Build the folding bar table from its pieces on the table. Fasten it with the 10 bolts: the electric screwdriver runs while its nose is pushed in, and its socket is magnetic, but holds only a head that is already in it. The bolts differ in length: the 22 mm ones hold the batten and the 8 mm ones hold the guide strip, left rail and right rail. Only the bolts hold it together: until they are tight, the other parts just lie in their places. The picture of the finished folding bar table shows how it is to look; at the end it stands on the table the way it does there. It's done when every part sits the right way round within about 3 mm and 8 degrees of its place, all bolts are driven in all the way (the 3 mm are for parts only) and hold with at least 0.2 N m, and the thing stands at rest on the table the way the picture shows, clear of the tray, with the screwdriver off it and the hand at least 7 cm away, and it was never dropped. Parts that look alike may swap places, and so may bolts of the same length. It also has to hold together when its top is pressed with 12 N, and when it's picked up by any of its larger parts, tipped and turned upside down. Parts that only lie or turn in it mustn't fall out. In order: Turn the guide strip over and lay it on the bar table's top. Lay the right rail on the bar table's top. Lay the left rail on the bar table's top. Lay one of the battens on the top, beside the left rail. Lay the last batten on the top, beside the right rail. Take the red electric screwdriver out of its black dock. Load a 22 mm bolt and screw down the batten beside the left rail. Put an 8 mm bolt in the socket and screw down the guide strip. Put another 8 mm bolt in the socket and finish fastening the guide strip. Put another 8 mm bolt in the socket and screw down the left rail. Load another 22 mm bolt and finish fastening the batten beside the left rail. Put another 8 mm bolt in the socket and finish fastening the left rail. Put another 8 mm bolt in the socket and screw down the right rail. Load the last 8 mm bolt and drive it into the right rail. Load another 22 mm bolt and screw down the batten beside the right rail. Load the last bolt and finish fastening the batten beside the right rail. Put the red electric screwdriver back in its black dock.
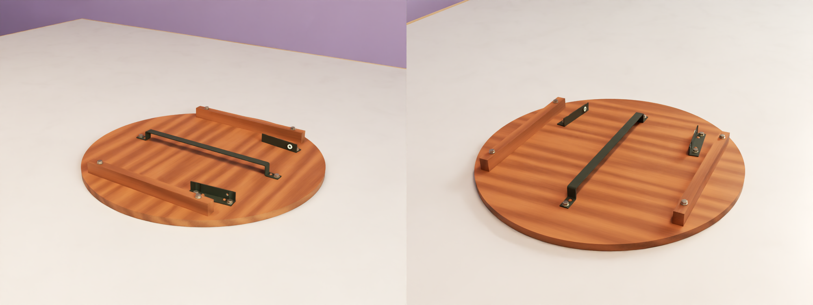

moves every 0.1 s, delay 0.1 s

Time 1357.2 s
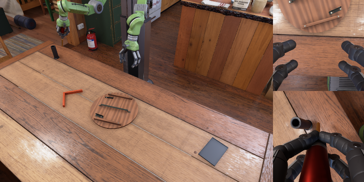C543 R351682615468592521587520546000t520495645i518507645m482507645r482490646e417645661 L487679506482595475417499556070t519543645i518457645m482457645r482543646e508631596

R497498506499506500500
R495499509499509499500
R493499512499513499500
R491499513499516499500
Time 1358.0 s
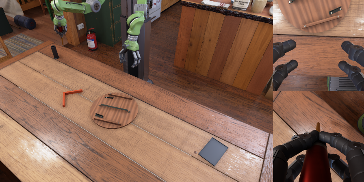C543 R345682623478593528597518515000t520495645i518507645m482507645r482490646e412641659 L487679506482595475417499556070t519543645i518457645m482457645r482543646e508631596

R489497513498520499500
R488496512498520500500
R488494511498520500500e485483497
R488493510498520500500 Le500500499
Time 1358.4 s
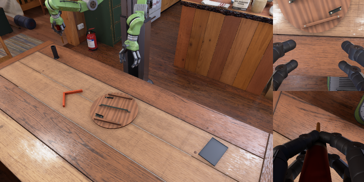C543 R340682629490594531597517482000t520495645i518507645m482507645r482490646e405635658 L487679506482595475417499556070t519543645i518457645m482457645r482543646e508631596

R487490509497519500500
R486490509496519500500
R484485506495519501500e484478499
R484484504494519501500 Le500500499
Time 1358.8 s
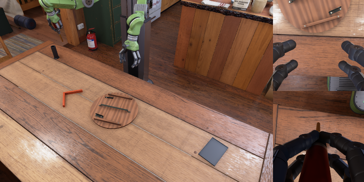C543 R335679632498596529590515459000t520495645i518507645m482507645r482490646e400630657 L487679506482595475417499556070t519543645i518457645m482457645r482543646e508631596

R482481502492518502500
R482480500491517502500
R479474496490516503500
R480474493489515503500
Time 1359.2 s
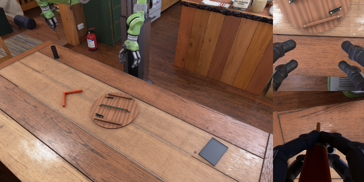C543 R328672633502598519575511435000t520495645i518507645m482507645r482490646e393622658 L487678506482595475417499556070t519543645i518457645m482457645r482543646e508631596

R481475492490513503500
R484479492491510503500
R488484493493507503500
R492488495495505502500
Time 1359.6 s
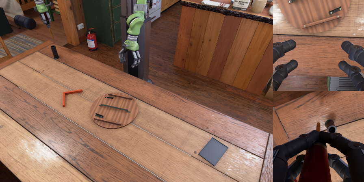C543 R320663629501600505562503421000t520495645i518507645m482507645r482490646e388616658 L487678506482595475417499556070t519543645i518457645m482457645r482543646e508631596

R497492497497503501500
R500496499
hold
hold
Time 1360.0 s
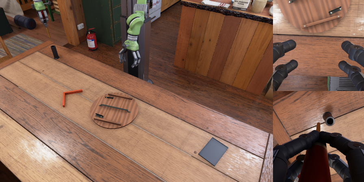C543 R318661627500600500557500418000t520495645i518507645m482507645r482490646e386614658 L487678506482595475417499556070t519543645i518457645m482457645r482543646e508631596

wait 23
R501498500
R502499499
R503501497
R505503494
R506505490500500501500
